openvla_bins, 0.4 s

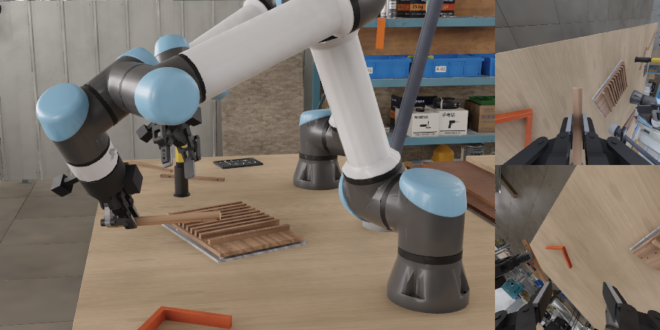R -139 -1 1399, 10 91 -41, 51 31 80, 71. L -208 87 1211, 21 60 77, 6 -79 60, 11. Camera 539, 0 -97 -23

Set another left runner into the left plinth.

122 134 95 106 84 150 211 123 103 167 148 118 100 0
